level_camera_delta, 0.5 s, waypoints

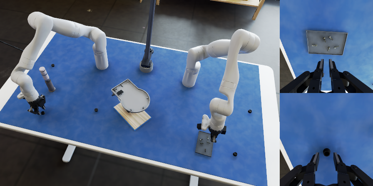R -614 1262 777, 0 100 0, 41 0 91, 38. L 437 1208 567, 14 99 -4, 24 0 97, 14. Camera 1309, 1 81 59, 100 -2 0

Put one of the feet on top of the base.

R503521500 L500499501
